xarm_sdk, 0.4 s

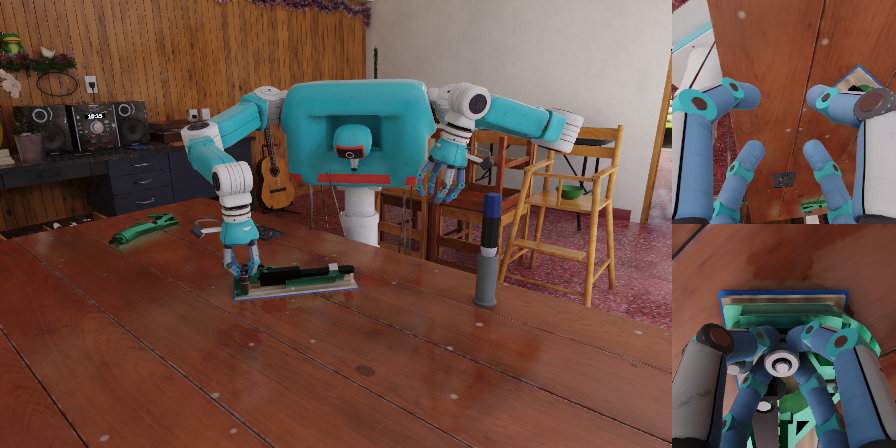R 563 -173 805, -2 2 -100, -92 39 3, 13, tips 0 -14 122, 12 0 122, 0 13 122, -14 0 123. L 410 240 959, 0 -29 -96, 96 28 -9, 45, tips 0 29 124, 30 0 123, 0 -30 123, -29 0 123. Base. Camera 1456 237 1216, -93 -20 -30, -21 98 -2
right.set_servo_cartesian([563.1, -172.8, 805.4, 178.3, 0.7, -112.7])
right.set_gripper_position(87)
right.move_thumb(0.0, -13.7, 122.0)
right.move_index(11.9, 0.0, 122.5)
right.move_middle(0.0, 12.6, 122.5)
right.move_ring(-13.8, 0.0, 122.7)
left.set_servo_cartesian([409.6, 239.8, 959.5, -174.8, 15.9, 107.7])
left.set_gripper_position(303)
left.move_thumb(0.0, 28.8, 123.5)
left.move_index(29.7, 0.0, 123.5)
left.move_middle(0.0, -29.6, 123.1)
left.move_ring(-29.3, 0.0, 123.2)
base.move(0.0, 0.0, 0.0)

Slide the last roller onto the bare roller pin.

right.set_servo_cartesian([562.8, -172.7, 807.6, 178.3, 0.7, -112.7])
right.set_gripper_position(143)
right.move_thumb(0.0, -18.6, 121.6)
right.move_index(16.7, 0.0, 121.9)
right.move_middle(0.0, 16.1, 122.8)
right.move_ring(-18.1, 0.0, 122.3)
left.set_servo_cartesian([409.6, 239.8, 959.5, -174.7, 15.9, 107.9])
left.set_gripper_position(304)
left.move_thumb(0.0, 28.0, 123.5)
left.move_index(29.2, 0.0, 123.4)
left.move_middle(0.0, -29.2, 123.3)
left.move_ring(-28.8, 0.0, 123.2)
base.move(-0.1, 0.0, 0.0)
